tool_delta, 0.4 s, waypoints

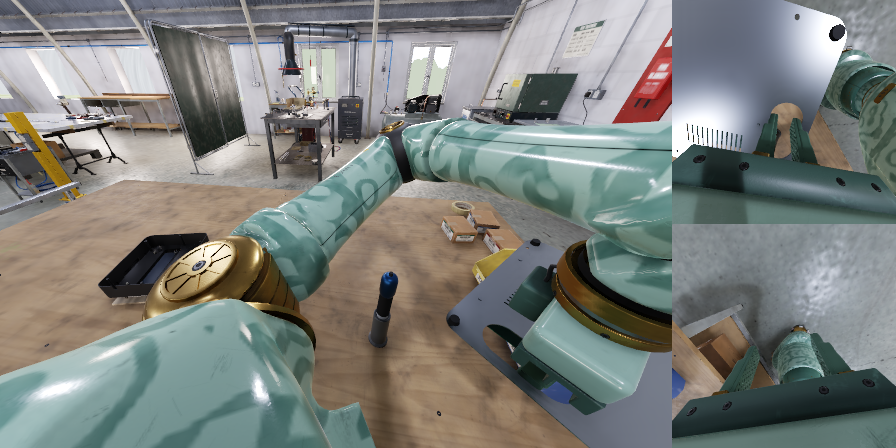R 431 332 -308, 0 100 0, -33 0 -94, 72. L 207 252 111, 13 99 10, -81 16 -57, 19. Base. Head 69 33. Camera 556, 0 55 83, 100 0 0

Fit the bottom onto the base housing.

R500500500 L500500498502500500521 B498502504
